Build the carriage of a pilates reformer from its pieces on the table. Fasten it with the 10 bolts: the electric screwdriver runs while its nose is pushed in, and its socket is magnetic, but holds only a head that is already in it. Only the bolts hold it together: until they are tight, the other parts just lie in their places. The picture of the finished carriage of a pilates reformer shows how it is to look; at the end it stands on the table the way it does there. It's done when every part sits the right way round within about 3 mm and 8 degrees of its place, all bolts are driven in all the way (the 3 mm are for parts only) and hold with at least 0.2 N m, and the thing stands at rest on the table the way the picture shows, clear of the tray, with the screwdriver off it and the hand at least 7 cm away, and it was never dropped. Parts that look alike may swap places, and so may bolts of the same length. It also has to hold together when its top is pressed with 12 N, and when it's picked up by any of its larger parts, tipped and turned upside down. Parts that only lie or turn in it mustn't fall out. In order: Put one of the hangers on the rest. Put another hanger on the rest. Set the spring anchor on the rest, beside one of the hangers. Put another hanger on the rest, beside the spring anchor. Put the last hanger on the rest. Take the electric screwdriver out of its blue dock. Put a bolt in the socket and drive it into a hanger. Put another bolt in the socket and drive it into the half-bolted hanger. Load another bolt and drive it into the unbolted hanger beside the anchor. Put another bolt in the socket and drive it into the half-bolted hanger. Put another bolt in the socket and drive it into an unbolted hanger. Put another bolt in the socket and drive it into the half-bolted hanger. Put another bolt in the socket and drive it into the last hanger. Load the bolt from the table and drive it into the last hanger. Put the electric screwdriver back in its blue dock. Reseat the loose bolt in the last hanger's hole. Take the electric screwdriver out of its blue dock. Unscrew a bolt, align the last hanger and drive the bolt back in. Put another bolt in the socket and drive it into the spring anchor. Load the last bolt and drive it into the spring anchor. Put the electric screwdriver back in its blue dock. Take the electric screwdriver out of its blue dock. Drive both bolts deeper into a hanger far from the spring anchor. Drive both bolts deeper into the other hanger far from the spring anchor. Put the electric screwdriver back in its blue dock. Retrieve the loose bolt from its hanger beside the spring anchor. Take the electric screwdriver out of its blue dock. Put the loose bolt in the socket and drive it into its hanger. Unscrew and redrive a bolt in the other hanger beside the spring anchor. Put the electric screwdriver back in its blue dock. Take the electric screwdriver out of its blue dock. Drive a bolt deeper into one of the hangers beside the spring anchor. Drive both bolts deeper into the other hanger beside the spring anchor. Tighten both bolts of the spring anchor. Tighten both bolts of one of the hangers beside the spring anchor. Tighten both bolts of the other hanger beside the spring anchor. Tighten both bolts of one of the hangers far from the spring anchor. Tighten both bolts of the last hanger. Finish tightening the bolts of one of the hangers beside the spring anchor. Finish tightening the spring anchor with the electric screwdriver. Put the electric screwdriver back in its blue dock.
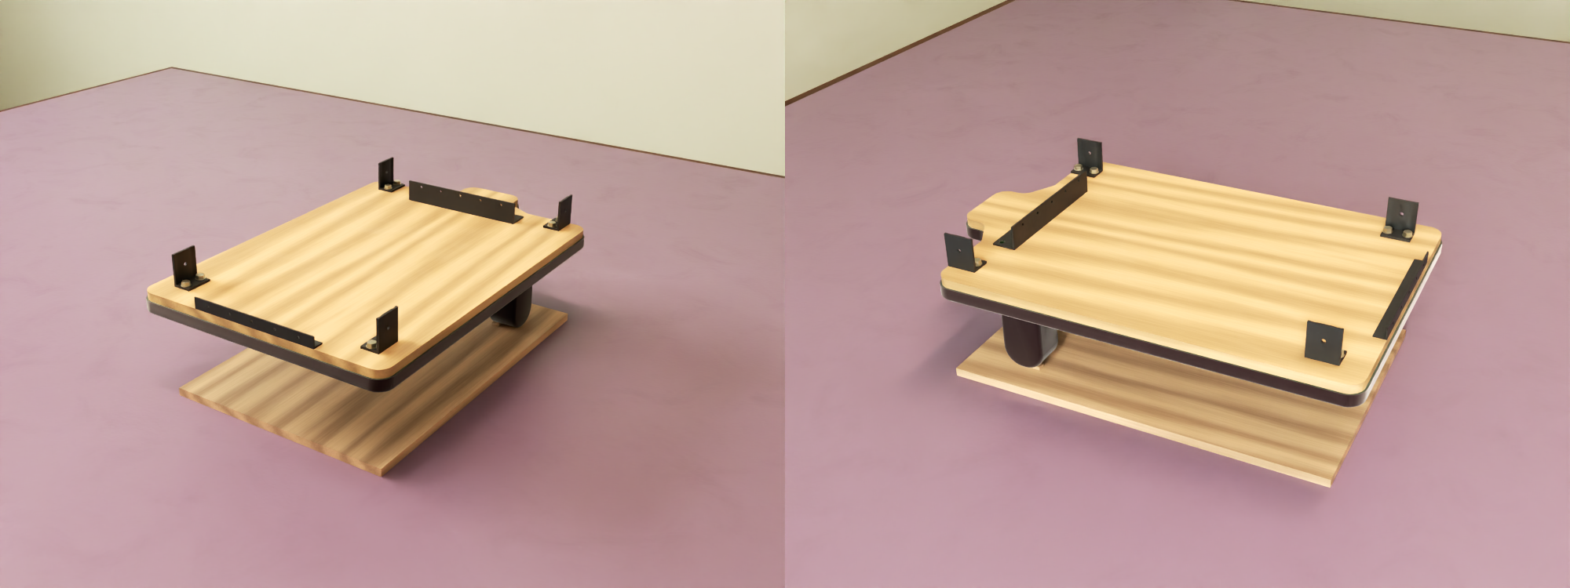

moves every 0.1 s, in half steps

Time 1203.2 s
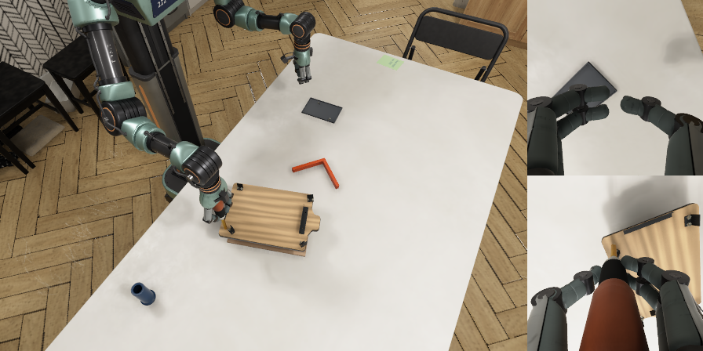C556 R459722369502600502557497582019t500478645i512515646m488513646e396671418 L526739527501600500469500595011t500514630i512486631m488486631e458688568

R500494503500604500500
R498494501500606500500
R498494501500608500500
R500496500500606500500
